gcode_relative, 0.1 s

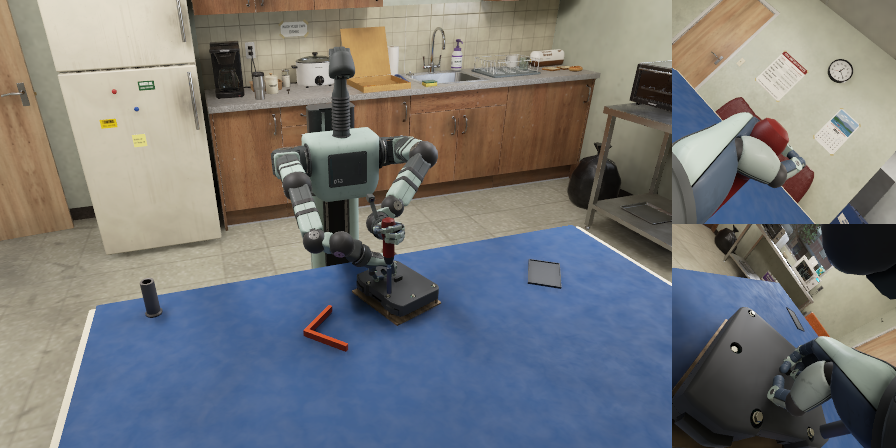R 595 -24 825, 0 24 -97, -1 97 24, 0, tips 15 30 91, 16 49 92, 5 37 62, -8 34 55. L 705 -76 1040, 68 -70 23, -69 -71 -13, 0, tips 17 -23 103, 16 -30 99, 5 -38 69, -9 -34 65. Base. Camera 1744 -461 1615, -87 22 -44, 26 97 -3

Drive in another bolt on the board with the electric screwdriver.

T1 G91 G1 X0.0 Y0.0 Z0.0 A0.0 B0.0 C0.0 S0.5
T2 G91 G1 X-0.1 Y0.1 Z-1.5 A0.2 B-0.1 C0.3 S0.5
T2 M100 (index) 0.1 1.0 -0.9
